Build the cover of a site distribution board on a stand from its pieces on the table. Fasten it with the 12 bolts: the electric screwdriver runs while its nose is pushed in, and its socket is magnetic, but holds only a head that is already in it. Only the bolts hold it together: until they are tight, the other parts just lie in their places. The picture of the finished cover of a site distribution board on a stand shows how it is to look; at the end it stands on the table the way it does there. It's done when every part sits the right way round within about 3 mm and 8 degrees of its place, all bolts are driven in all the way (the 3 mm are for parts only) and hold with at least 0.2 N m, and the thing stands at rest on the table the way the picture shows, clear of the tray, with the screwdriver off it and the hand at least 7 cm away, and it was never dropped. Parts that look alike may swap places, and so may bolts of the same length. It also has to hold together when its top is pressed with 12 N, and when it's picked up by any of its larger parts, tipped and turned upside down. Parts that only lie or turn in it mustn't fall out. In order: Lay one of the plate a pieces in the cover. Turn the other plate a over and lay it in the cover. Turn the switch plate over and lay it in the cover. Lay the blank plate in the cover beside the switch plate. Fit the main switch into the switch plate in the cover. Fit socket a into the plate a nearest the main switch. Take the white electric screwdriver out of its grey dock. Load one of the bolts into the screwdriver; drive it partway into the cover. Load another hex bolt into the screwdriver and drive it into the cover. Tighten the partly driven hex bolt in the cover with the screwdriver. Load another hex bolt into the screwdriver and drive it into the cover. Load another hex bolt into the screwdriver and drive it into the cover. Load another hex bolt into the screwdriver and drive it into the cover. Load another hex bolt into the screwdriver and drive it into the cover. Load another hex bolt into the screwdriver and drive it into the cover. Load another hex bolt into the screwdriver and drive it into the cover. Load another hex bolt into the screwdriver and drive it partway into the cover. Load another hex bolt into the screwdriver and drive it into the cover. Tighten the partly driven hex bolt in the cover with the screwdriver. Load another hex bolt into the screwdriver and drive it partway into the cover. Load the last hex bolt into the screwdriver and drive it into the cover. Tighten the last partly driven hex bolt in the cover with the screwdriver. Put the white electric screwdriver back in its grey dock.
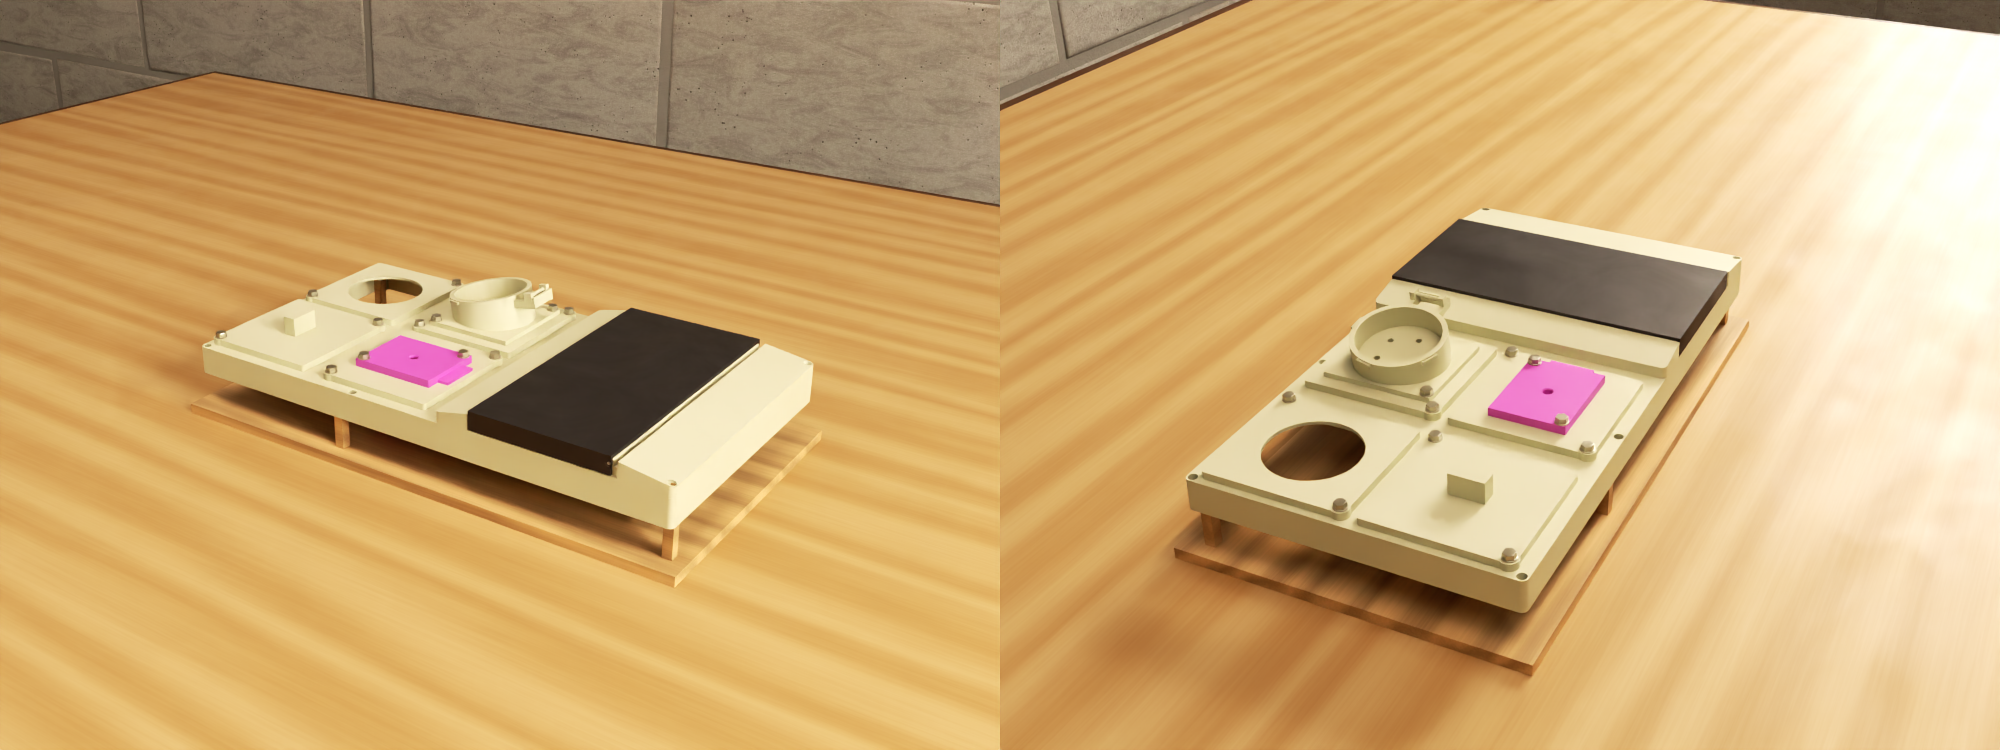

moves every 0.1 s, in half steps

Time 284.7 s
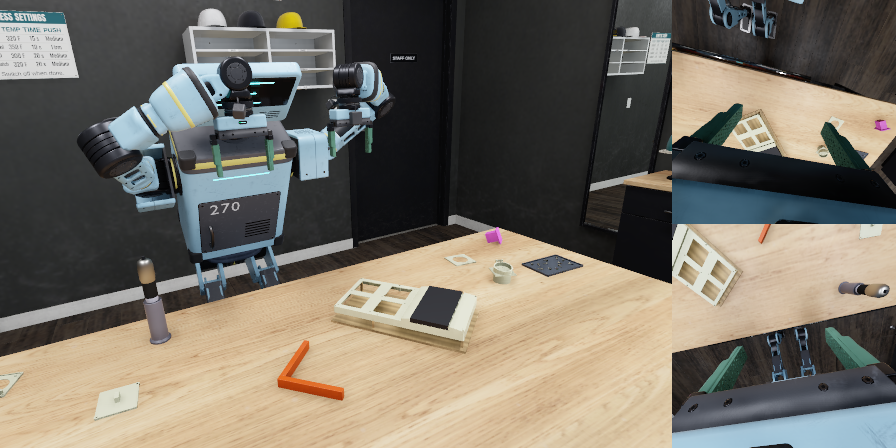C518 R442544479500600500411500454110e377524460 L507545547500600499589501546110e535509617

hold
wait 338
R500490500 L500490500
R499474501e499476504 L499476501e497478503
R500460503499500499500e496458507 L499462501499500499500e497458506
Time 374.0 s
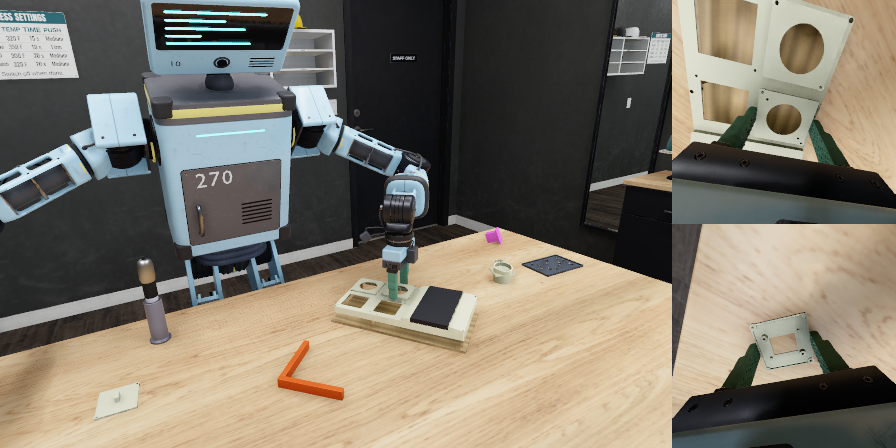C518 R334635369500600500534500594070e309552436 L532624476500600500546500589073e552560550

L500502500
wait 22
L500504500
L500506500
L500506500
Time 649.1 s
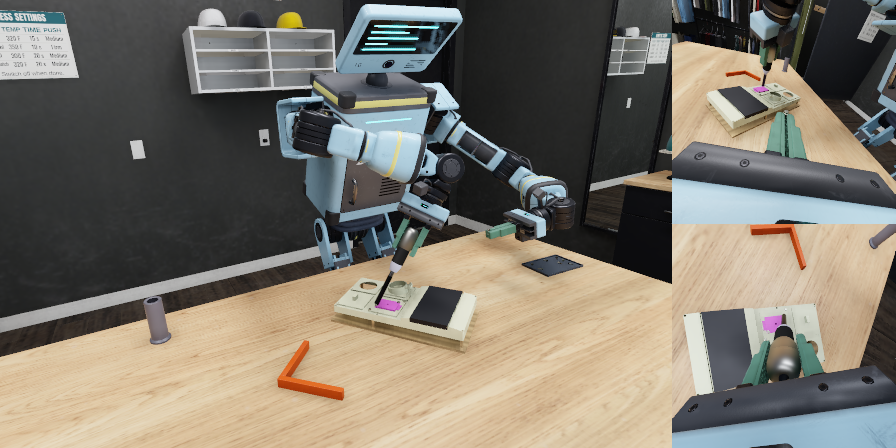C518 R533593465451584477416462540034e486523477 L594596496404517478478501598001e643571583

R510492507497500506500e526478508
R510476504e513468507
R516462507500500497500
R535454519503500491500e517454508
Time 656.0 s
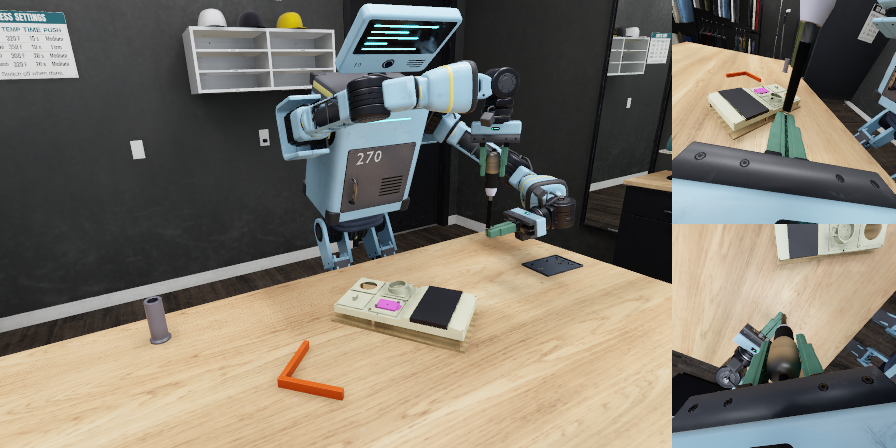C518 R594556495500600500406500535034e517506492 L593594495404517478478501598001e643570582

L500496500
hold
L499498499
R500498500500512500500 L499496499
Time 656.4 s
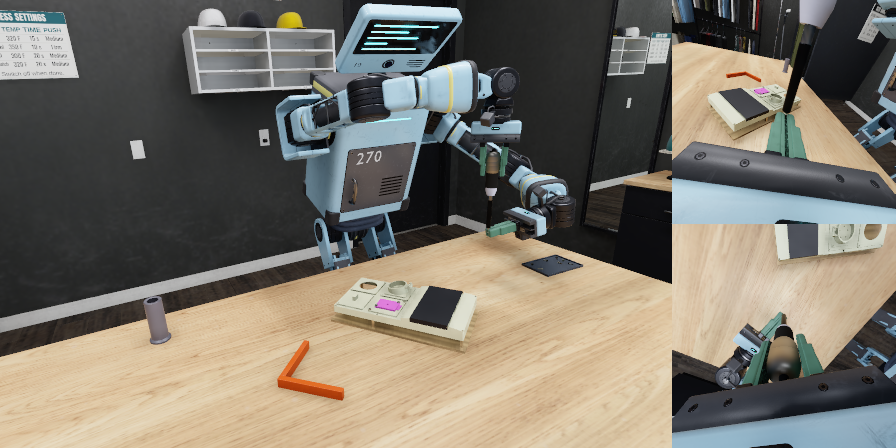C518 R594555495500600500407500536034e517506492 L593594494404517478478501598001e643570582

R501500499500528500500e500492503
R501500499500546500500
R500500500500560500500 L501498501
R500500500500568500500
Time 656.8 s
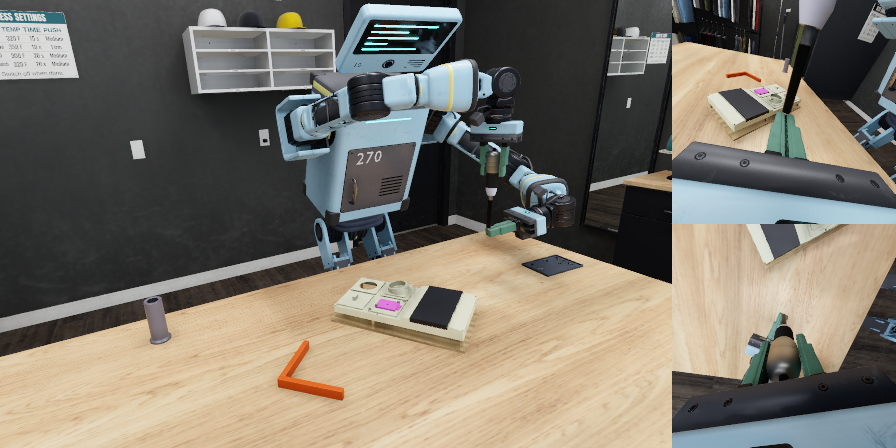C518 R594555495500600500427500568034e517505493 L593594494404517478478501598001e643570582

R500500500500570500500 L499498501
R500498500499572501500
R500498500499572501500
R500498500499570499500
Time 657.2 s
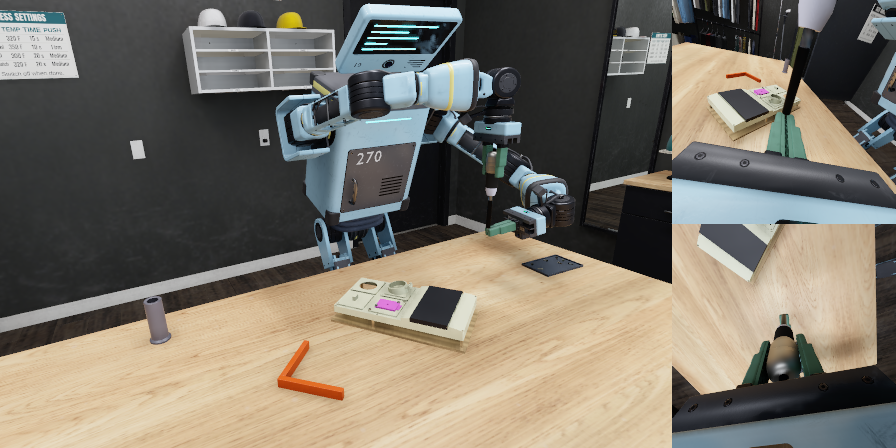C518 R594556495499600500472499596034e517504493 L593593495404517478478501598001e643570582

R499498499499570499500 L500500500
R499498499500572500500
R501498499500570500500e500486506 L500498500
R501498501497548500500 L500498500
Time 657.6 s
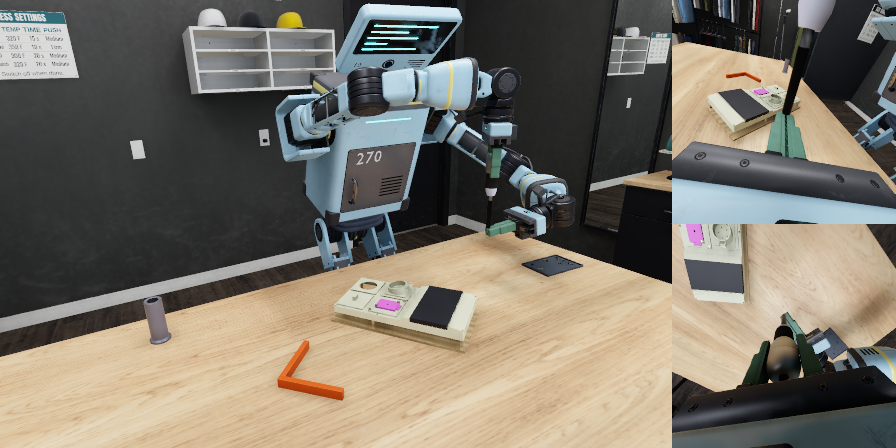C518 R594556494500600501522499598034e517502494 L593593494404517478478501598001e643570582

R501498501
R500500500500502500500
hold
hold
hold
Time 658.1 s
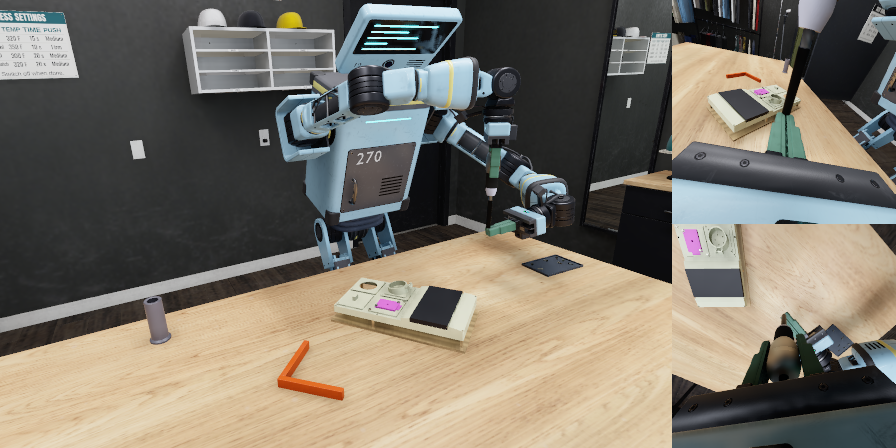C518 R594556494499600500525500597034e517501494 L593593494404517478478501598001e643570582

R500498500
hold
hold
hold
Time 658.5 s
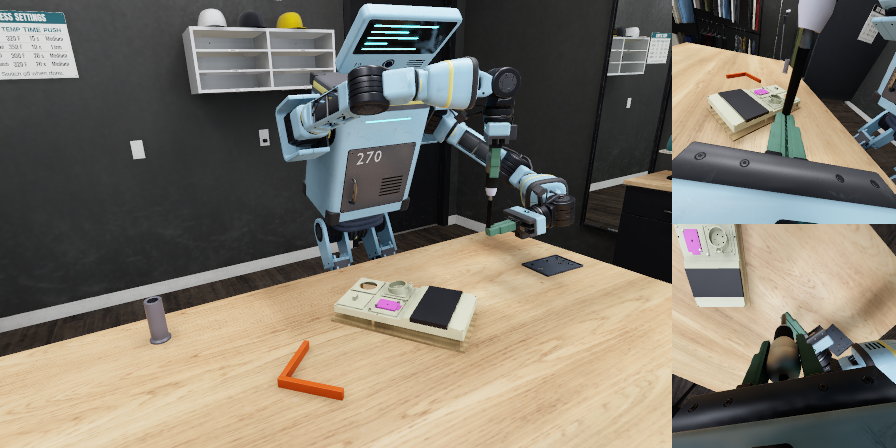C518 R594556494500600500525500597034e517501494 L593593494404517478478501598001e643570582

hold
hold
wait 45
L500500500500500500514
L500500500500500500507
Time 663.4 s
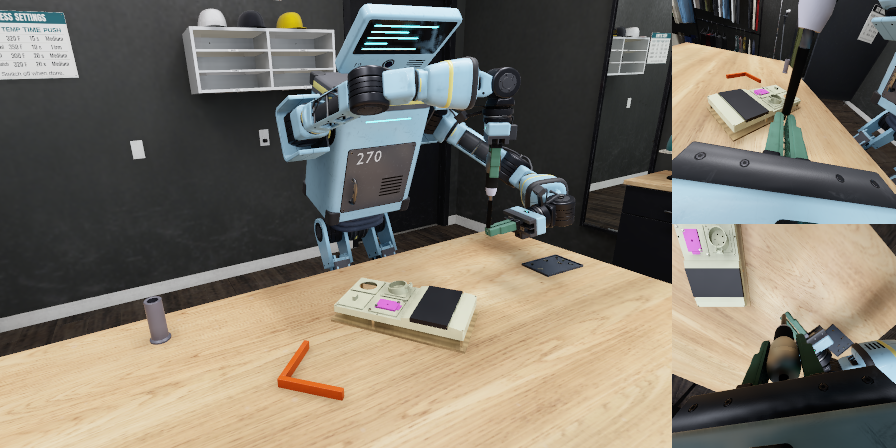C518 R594556494500600500525500597034e517501494 L593593494404517478478501598011e643570582

hold
hold
L501500501
L517502505501498499500
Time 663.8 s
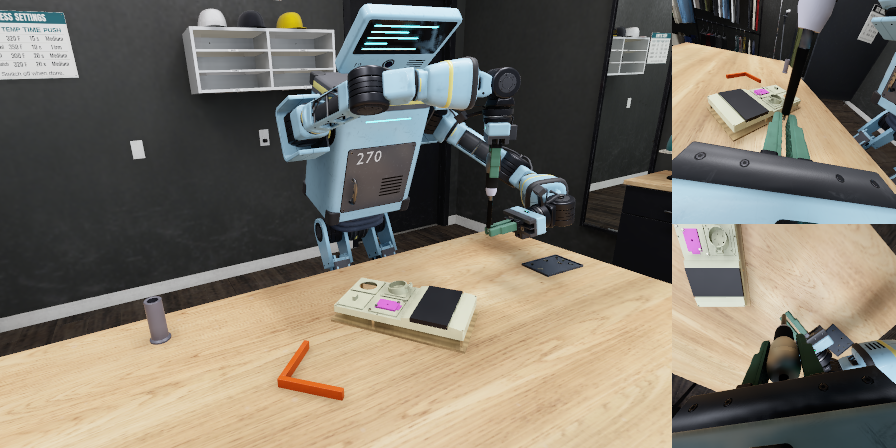C518 R594556494500600500525500597034e517501494 L594593495404517478478501598007e643570582

R497498500 L536504509506496497500
R487496496 L549510512512488492500
R471494493 L553516517519480488505
R446506485 L552522518523478484500
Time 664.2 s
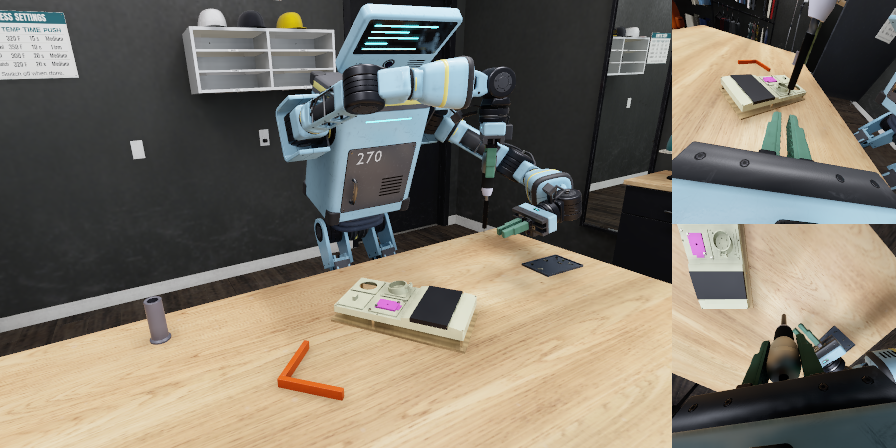C518 R590555493500600500525500597034e514500492 L604596498408526470467492594012e648567588

R421524479 L547522517523478484500
R407536474 L544522517523476484500
R404540474 L544522517523476484500
R404536476 L543522518523476484500
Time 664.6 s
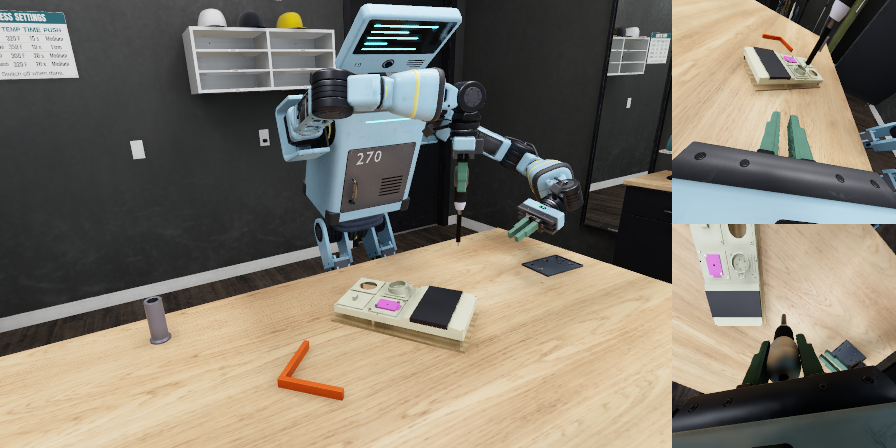C518 R570563488500600500525500597034e496502483 L614601501418543461450481584012e654562597

R404534474e407508474 L542522520525476485500
R404534474 L542522520525476485500e522464526
R407536474 L542524520523476484500
R420538475 L542522517523478484500
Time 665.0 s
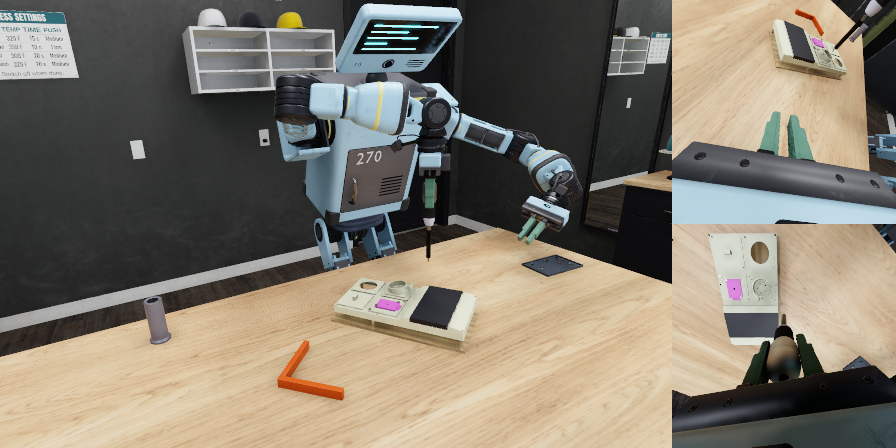C518 R550571482500600500525500597034e475504478 L623606505432559457433474570012e659555604

R433550478 L539528520526478484500
R460548484 L542522517525476482500
R483544492 L542518520523476484500
R497540497 L545520522523476484500
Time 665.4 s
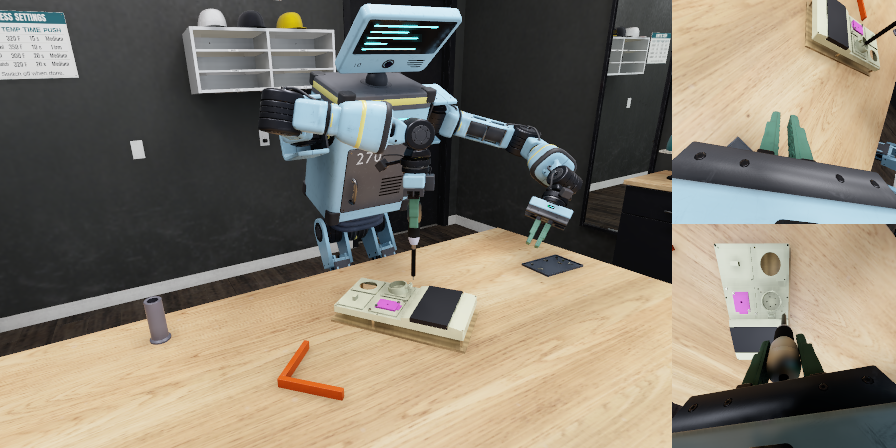C518 R542582479500600500525500597034e467510477 L632611509447574458419472551012e661549606

R503534500 L546522524523476484500
R501522501 L546522524523476484500
R501508501 L545520522525478485500
R501500501 L543520521525478485500
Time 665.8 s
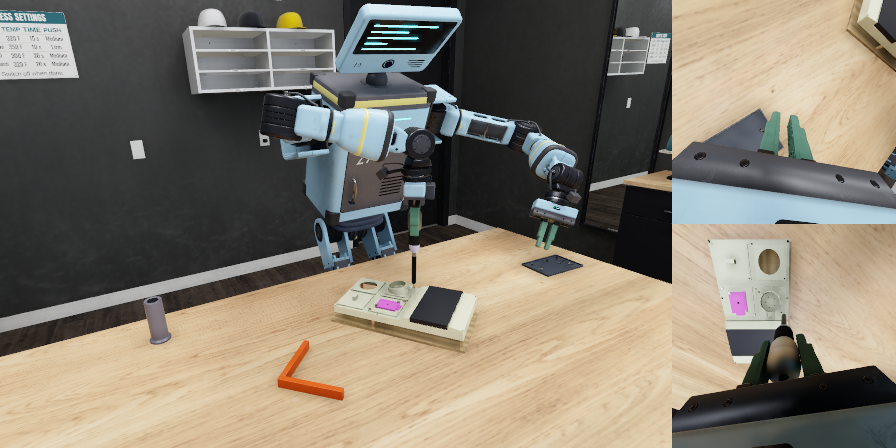C518 R543586479500600500525500597034e468513477 L642615514463586465409474531012e663545608

R501500501 L542522523525476482500
R501502501 L542522523525476482500
L543520521523476484500
R500500497 L545520522525476485500
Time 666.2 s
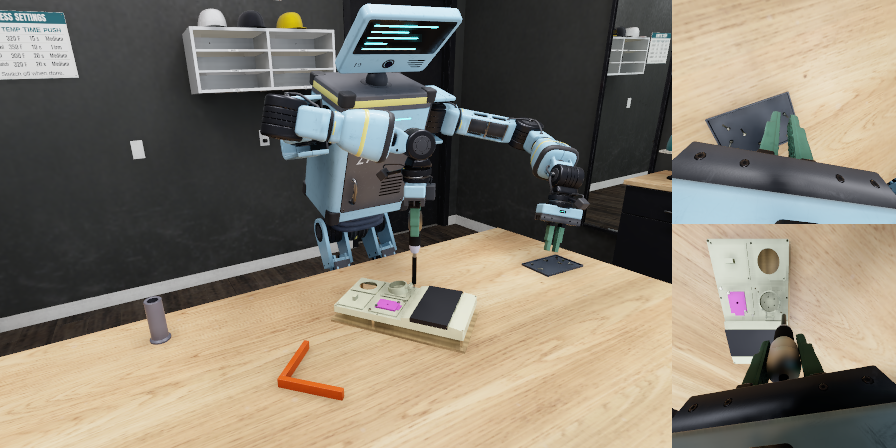C518 R543586479500600500525500597034e468513477 L651620519480595476402482510012e663543606

L543520524525478485500
L542520525525478482500
R500500500 L542518525525476482500
L539522523522478485500
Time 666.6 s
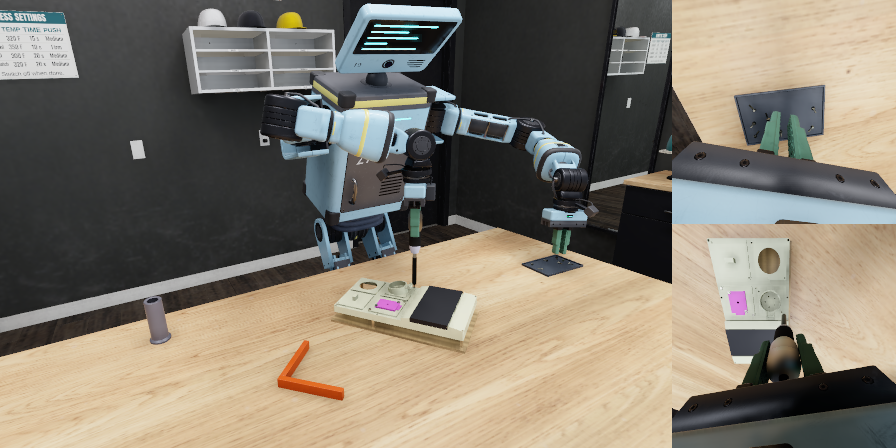C518 R543586479500600500525500597034e468513477 L660624524494600492401494490012e662543602

L536528520521480487500e495500473
L522532512514488491500
L509532503
L501524501501500499500
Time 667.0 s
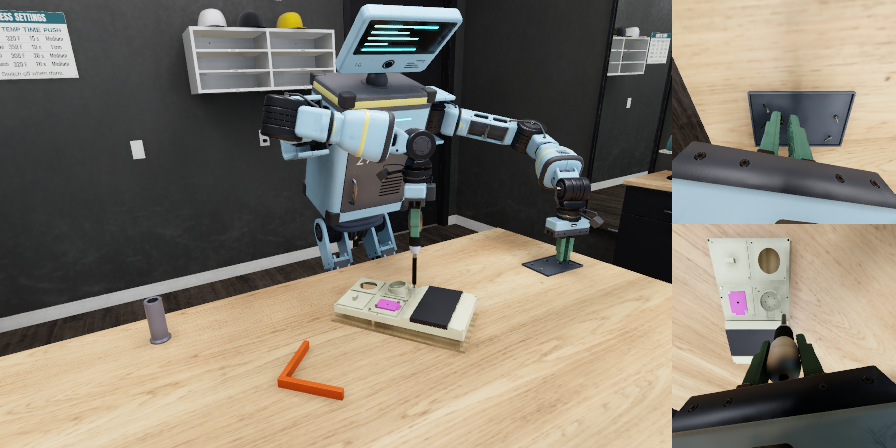C518 R543586479500600500525500597034e468514476 L664631526500600500401500483012e661544597

R500502503 L500512500
L500504500
hold
hold
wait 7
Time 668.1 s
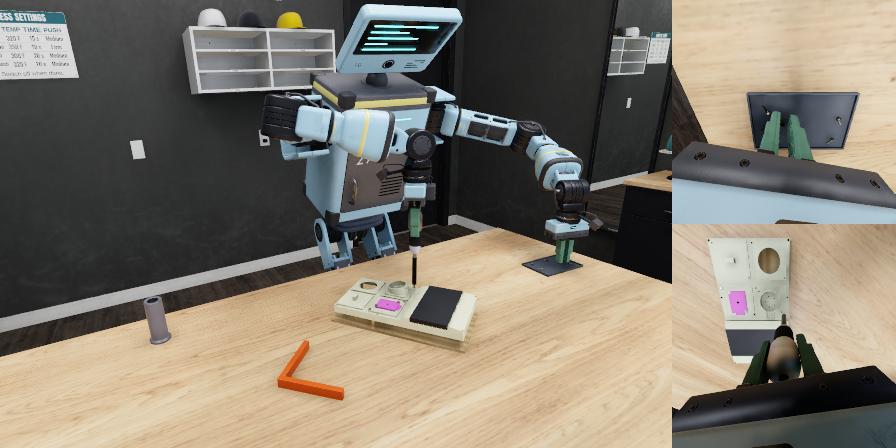C518 R543586479500600500525500597034e468513476 L664632526500600500401500483012e661545597

hold
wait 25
L500502500500494500500
R500500500 L501502499500488500500
R501500501 L503502500500482500500
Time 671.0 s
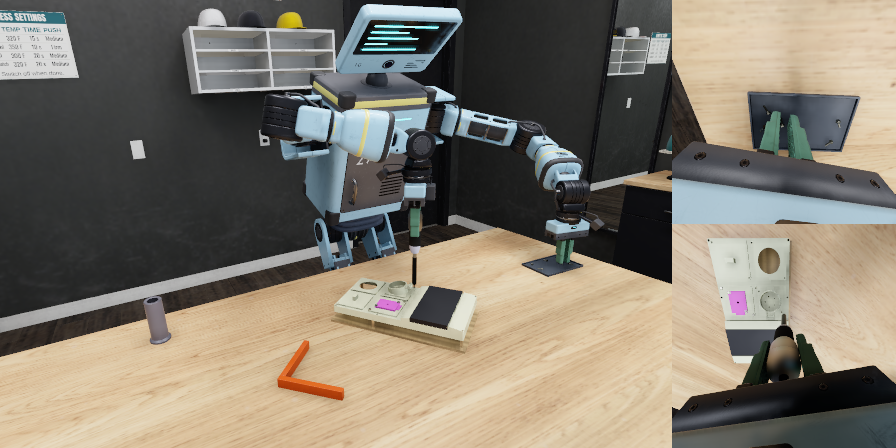C518 R543586479500600500525500597034e468513476 L664632526500600500403500477012e661545597

R503500503 L501502501500482500500
L501504501500486500500
R501498501 L500506500
L500506500
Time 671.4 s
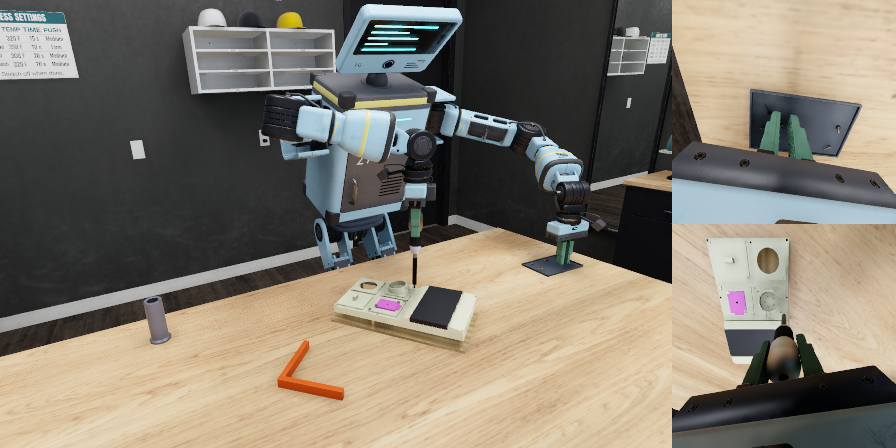C518 R543587480499600500525500597034e468514476 L665633526500600500405500469012e660546597

L499506501
R500498500501502499500 L499506501
L499508499
R499500499501500499500
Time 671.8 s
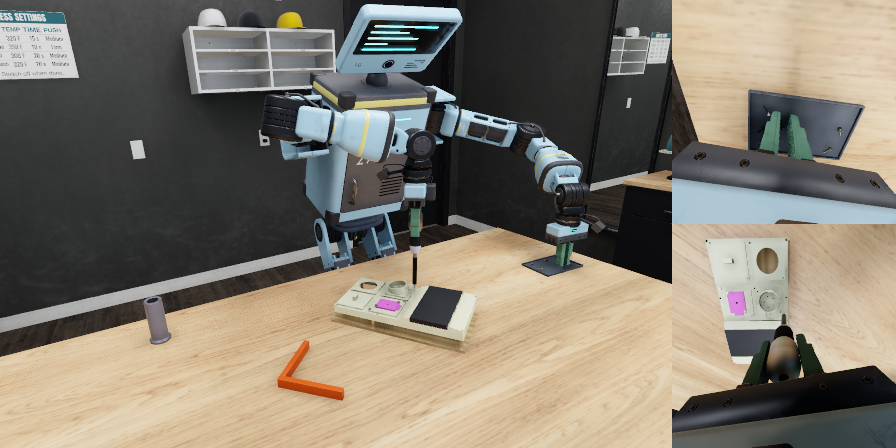C518 R543586480500600500526500597034e468514476 L664635526500600500405500469012e660547596

R499500499 L500506500
hold
hold
L500502500500500500488
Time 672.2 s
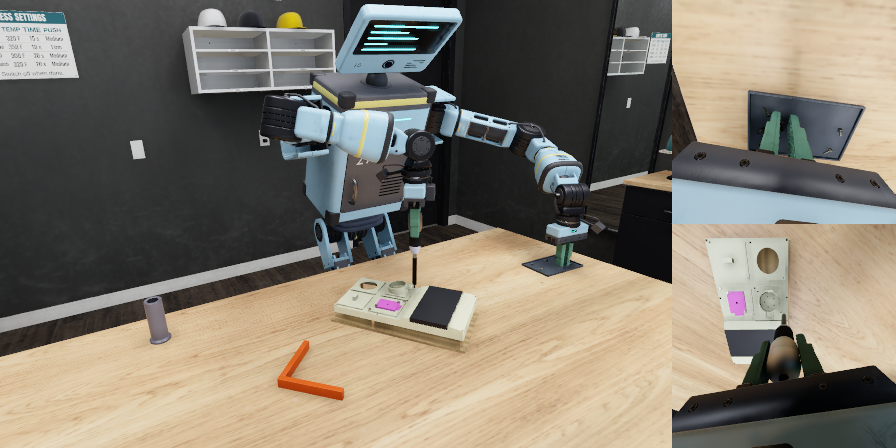C518 R543587479500600500526499597034e468514476 L665635526500600500405500469012e660547596

hold
hold
hold
hold
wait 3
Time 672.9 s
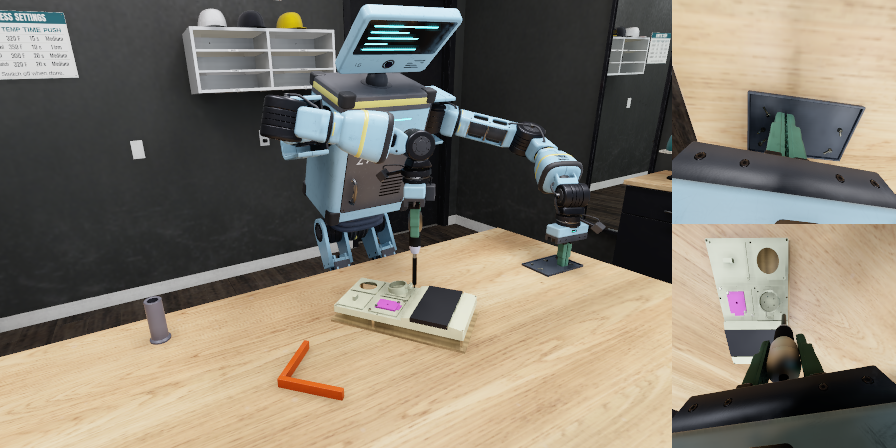C518 R543587479500600500526500597034e468514476 L664635526500600500405500469001e660547596

hold
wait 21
R500500500
R499502501
hold
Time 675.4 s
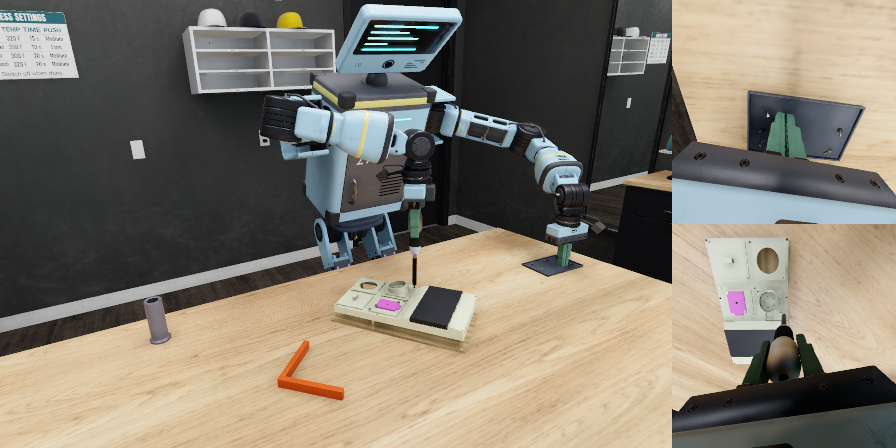C518 R543587479500600500526500597034e468514476 L664635526500600500405500469001e660547596

R500502500
hold
R501502499
hold
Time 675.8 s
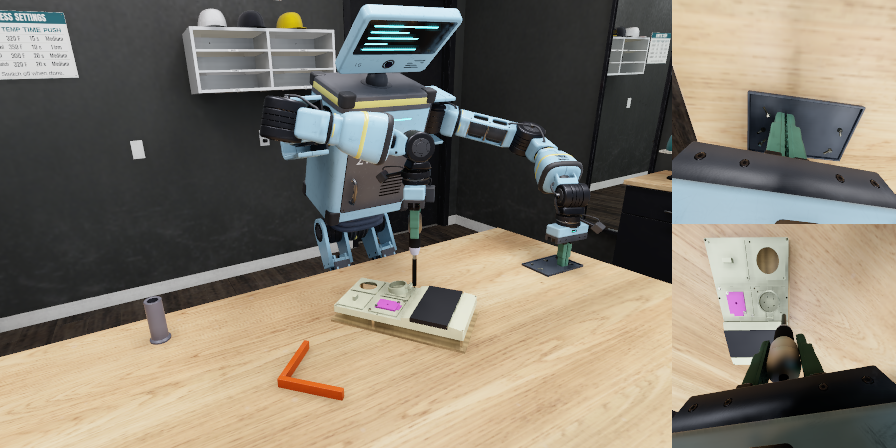C518 R543588479500600501526499597034e468514476 L664635526500600500405500469001e660547596

R501500501
hold
hold
R500500500
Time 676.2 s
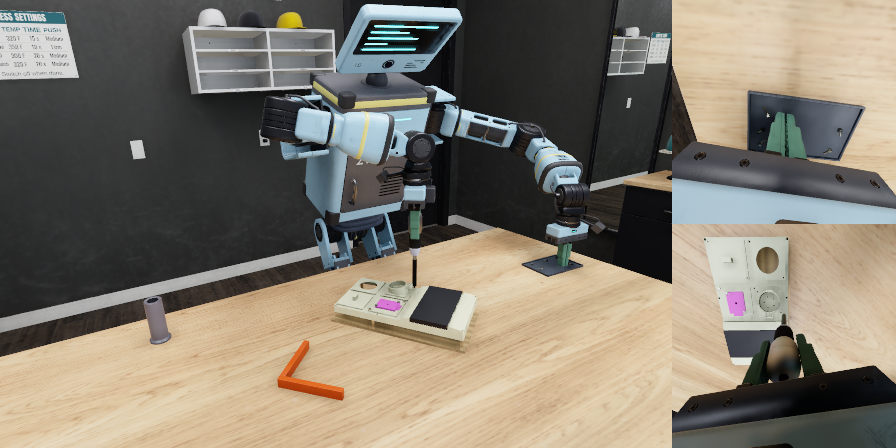C518 R543588479500600500525500597034e468514476 L664635526500600500405500469001e660547596

R499500499
hold
R500498500
hold
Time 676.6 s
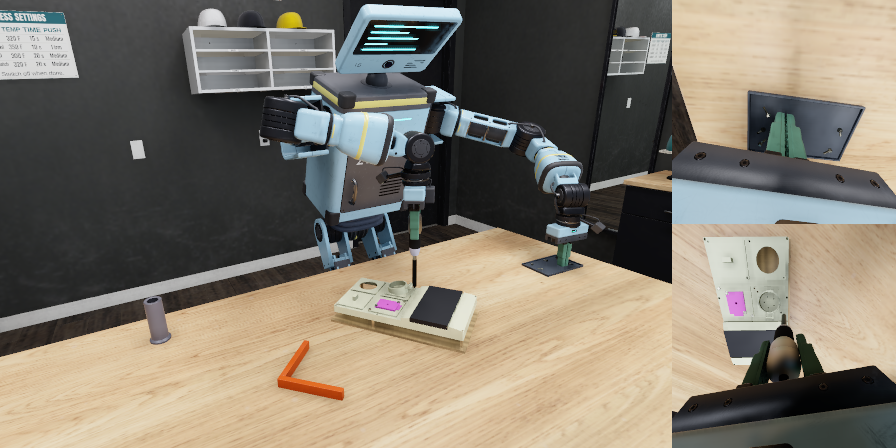C518 R543588479500600501526499597034e468515476 L664635526500600500405500469001e660547596

R501500501
hold
R500500500
hold
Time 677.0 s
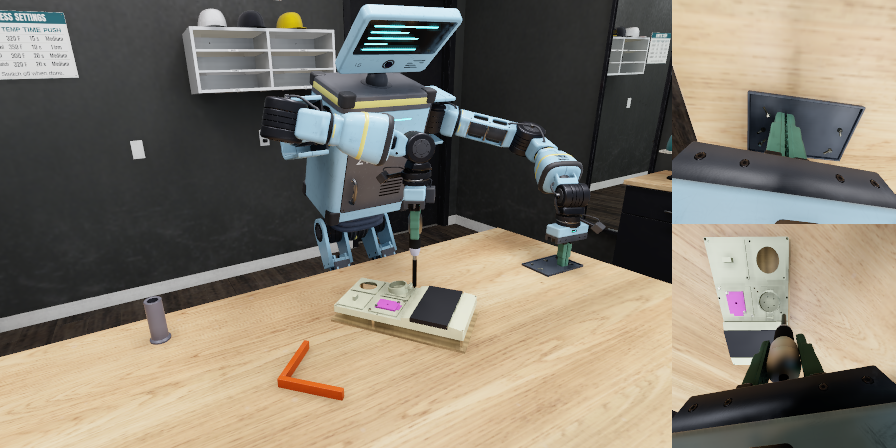C518 R543588479500600500525500597034e468515476 L664635526500600500405500469001e660547596

hold
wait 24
L499500501
R499502499e503494500 L494482500501498501500
R499506499 L484462496504496504500
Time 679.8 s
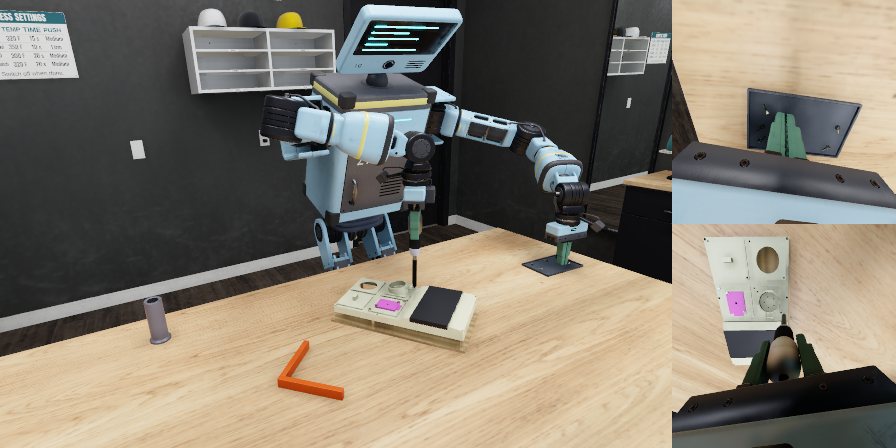C518 R543588479500600501526499597034e468514476 L664632527499600501405500468001e660546597

R499508499 L461456489512492511500
R497510500 L437462482518486519500
L421470479521484522500e481494450
R500508500 L416474482523482522500
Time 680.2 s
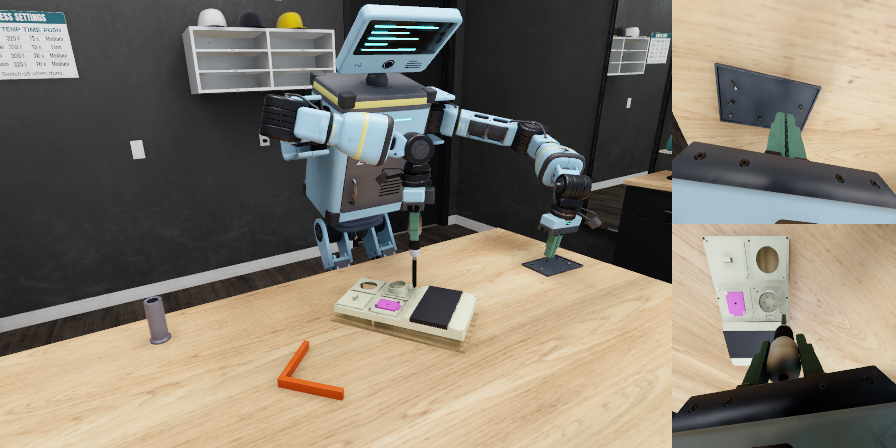C518 R543588479501600501526499597034e468514476 L650624523485598513409492458001e659545590

L415474483523482522500
L413478487524482525500
R500508500 L415472483524482525500
L416474482524482525500
